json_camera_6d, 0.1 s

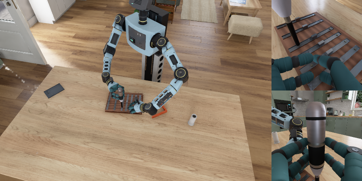R -111 37 1256, 56 63 -53, -83 44 -35, 26, tips 18 -21 130, 19 20 131, -19 21 131, -19 -21 131. L -33 113 1347, -61 -5 79, 66 -58 48, 0, tips 1 -1 132, 19 -13 105, -19 -13 106, -19 13 106. Base. Camera 1166, -1 -64 -77
{"right": {"position": [-0.111, 0.037, 1.256], "rotation": [-0.015, -0.637, -0.770, -0.828, 0.439, -0.348], "gripper": 0.026, "thumb": [0.018, -0.021, 0.130], "index": [0.019, 0.020, 0.131], "middle": [-0.019, 0.021, 0.131], "ring": [-0.019, -0.021, 0.131]}, "left": {"position": [-0.033, 0.113, 1.347], "rotation": [-0.433, -0.812, -0.392, 0.660, -0.582, 0.475], "gripper": 0.000, "thumb": [0.001, -0.001, 0.132], "index": [0.019, -0.013, 0.105], "middle": [-0.019, -0.013, 0.106], "ring": [-0.019, 0.013, 0.106]}, "base": [0.000, 0.000, 0.000]}

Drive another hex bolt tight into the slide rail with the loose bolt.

{"right": {"position": [-0.111, 0.038, 1.257], "rotation": [-0.013, -0.639, -0.769, -0.828, 0.438, -0.350], "gripper": 0.011, "thumb": [0.018, -0.001, 0.121], "index": [0.020, -0.011, 0.115], "middle": [-0.018, -0.012, 0.115], "ring": [-0.018, 0.011, 0.114]}, "left": {"position": [-0.033, 0.113, 1.347], "rotation": [-0.433, -0.812, -0.392, 0.660, -0.582, 0.475], "gripper": 0.000, "thumb": [0.001, -0.001, 0.132], "index": [0.019, -0.013, 0.105], "middle": [-0.019, -0.013, 0.106], "ring": [-0.019, 0.013, 0.106]}, "base": [0.000, 0.000, 0.000]}
